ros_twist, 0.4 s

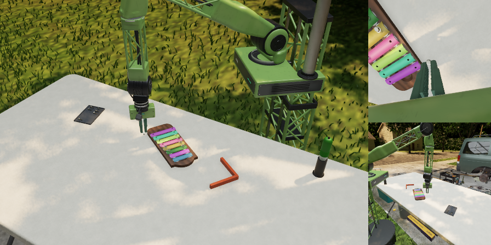R 674 164 49, 0 8 -100, 100 2 0, 8. Base. Camera 732 1566 1123, -14 -80 -59, -99 17 1

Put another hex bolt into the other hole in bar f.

twist: {linear: {x: -0.095, y: 0.075, z: 0.001}, angular: {x: 0.50, y: 0.06, z: 0.48}}
gripper: {position: 0.000}
cmd_vel: {linear: {x: 0.000, y: 0.000}, angular: {z: 0.000}}
